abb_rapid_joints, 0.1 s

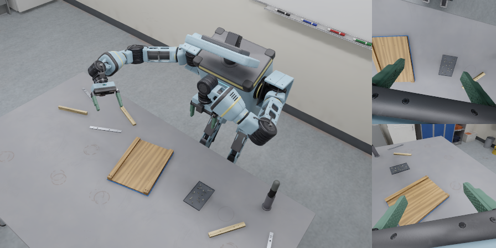R joints 99 62 -59 76 -51 66 -73, 619 -348 1071, 39 80 -46, 92 -33 21, 110. L joints 122 21 -65 104 -78 115 -93, 426 72 1111, 0 0 -100, 0 100 0, 110. Torso joints 410. Base. Camera 1433 660 2212, -59 -40 -70, -61 79 7
T_ROB_R: MoveAbsJ [98.7,62.3,-58.5,75.6,-50.6,66.3,-73.4], vmax, fine, tool0;
T_ROB_R: g_MoveTo 110.0;
T_ROB_L: MoveAbsJ [121.6,20.9,-64.8,103.8,-77.9,114.8,-93.4], vmax, fine, tool0;
T_ROB_L: g_MoveTo 110.0;
Set_torso [410.0];
Set_base [0.0,0.0,0.0];

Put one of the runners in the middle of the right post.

T_ROB_R: MoveAbsJ [103.9,59.9,-63.1,72.6,-60.7,75.2,-79.6], vmax, fine, tool0;
T_ROB_L: MoveAbsJ [121.8,20.9,-64.7,103.8,-77.8,114.9,-93.3], vmax, fine, tool0;
Set_torso [409.1];
